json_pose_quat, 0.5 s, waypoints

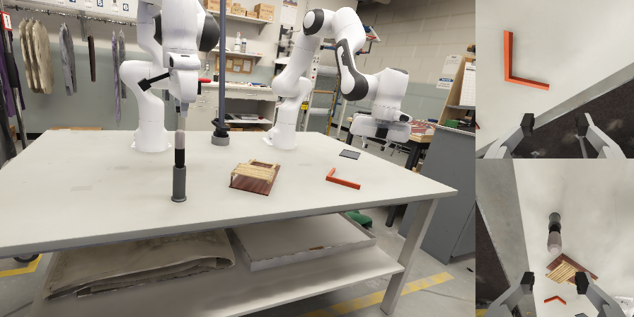R 571 -309 277, 0 4 -100, -100 -5 0, 50. L 596 429 170, -1 0 -100, 61 79 -1, 50. Camera 1292 -425 406, -87 36 -33, 35 93 10
{"right": {"position": [0.571, -0.309, 0.277], "rotation": [0.014, -0.723, 0.690, 0.014], "gripper": 0.050}, "left": {"position": [0.596, 0.429, 0.170], "rotation": [0.004, -0.321, -0.947, 0.003], "gripper": 0.050}}

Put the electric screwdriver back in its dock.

{"done": true}
